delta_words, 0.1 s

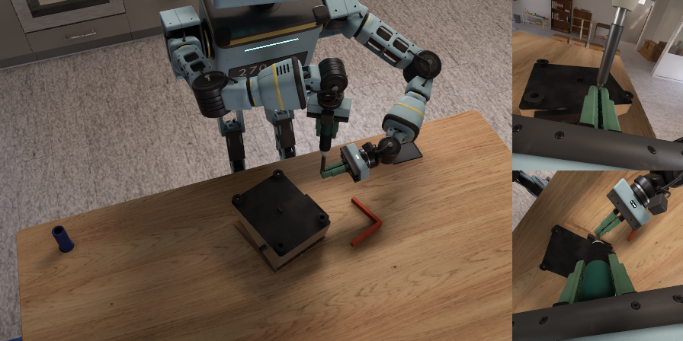R 169 1152 1039, 1 100 0, 98 -1 -22, 33. L 178 1339 1041, -94 14 -30, -30 0 95, 3. Base. Camera 2300, -2 79 62, 100 2 0

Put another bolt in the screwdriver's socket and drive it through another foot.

R down 5 tipaway 0 close 33 L up 1 close 3
